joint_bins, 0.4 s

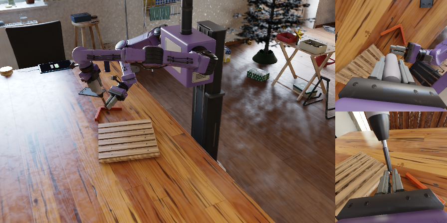R joints 61 43 88 120 -19 59 63, 520 -6 93, 78 45 -42, 50 -86 0, 11. L joints 109 4 64 47 102 114 -60, 572 22 234, -29 -18 -94, -81 -47 34, 37. Torso joints 703. Base. Camera 883 1519 987, -37 -77 -52, -90 43 0

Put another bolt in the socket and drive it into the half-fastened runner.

128 135 128 138 129 132 129 25 131 130 127 128 127 131 128 74 128 128 128 128
